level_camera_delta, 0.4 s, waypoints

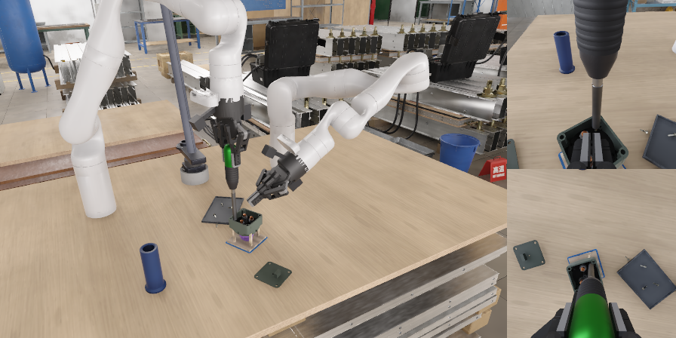R -66 351 826, 0 100 0, -61 0 80, 32. L -9 480 843, -77 54 -33, -38 1 92, 2. Camera 605, -1 43 90, 100 3 0

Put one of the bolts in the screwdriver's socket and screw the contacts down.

R500503500500500500468 L500500500500500500505
